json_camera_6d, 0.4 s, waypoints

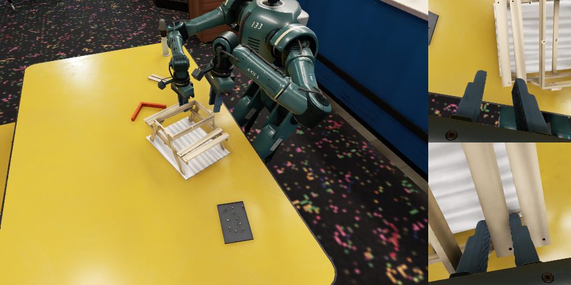R -132 -155 1248, -1 72 70, -60 -56 57, 24. L 1 -123 937, -15 71 69, -36 -69 63, 31. Base. Camera 885, 0 -71 -70
{"right": {"position": [-0.132, -0.155, 1.248], "rotation": [-0.802, 0.412, -0.432, -0.597, -0.563, 0.571], "gripper": 0.024}, "left": {"position": [0.001, -0.123, 0.937], "rotation": [-0.920, 0.158, -0.359, -0.364, -0.686, 0.630], "gripper": 0.031}, "base": [0.000, 0.000, 0.000]}

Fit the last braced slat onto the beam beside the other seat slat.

{"right": {"position": [-0.132, -0.151, 1.252], "rotation": [-0.803, 0.410, -0.432, -0.596, -0.563, 0.572], "gripper": 0.001}, "left": {"position": [0.001, -0.123, 0.938], "rotation": [-0.920, 0.158, -0.359, -0.364, -0.686, 0.630], "gripper": 0.031}, "base": [0.000, 0.000, 0.000]}
